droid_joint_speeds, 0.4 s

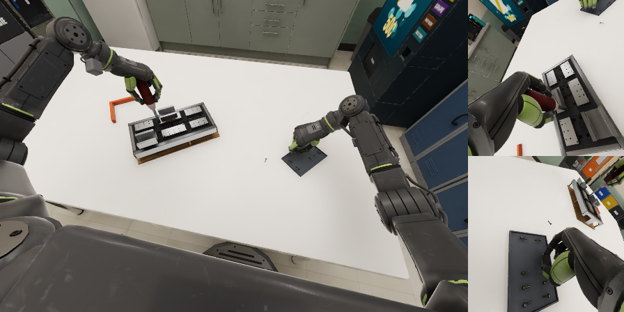R joints 50 21 -34 61 79 -96 -85, 519 -141 13, -1 5 -100, -29 96 5, 0, tips 18 41 105, 19 54 107, 7 45 63, -10 43 56, -22 42 51. L joints 56 64 -37 85 92 -80 -33, 509 388 179, -2 4 -100, -70 72 4, 26, tips 15 -23 124, 23 -64 125, 6 -65 124, -10 -43 56, -22 -42 51. Torso joints 359. Base. Head 12 56. Camera 92 16 556, 55 12 -83, 21 -98 0

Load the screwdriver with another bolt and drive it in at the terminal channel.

[0.00, 0.00, 0.00, 0.00, 0.00, 0.00, 0.00, 1.00, 0.000, -0.002, 0.003, 0.000, 0.000, 0.000, 0.000, 0.000, 0.000, 0.000, 0.000, 0.000, 0.000, 0.000, 0.000, 0.00, 0.00, 0.00, 0.00, 0.00, 0.00, 0.00, 0.88, 0.000, 0.000, 0.000, 0.000, 0.000, 0.000, 0.000, 0.000, 0.000, 0.000, 0.000, 0.000, 0.000, 0.000, 0.000, 0.000, 0.000, 0.000, 0.000, 0.00, 0.00]
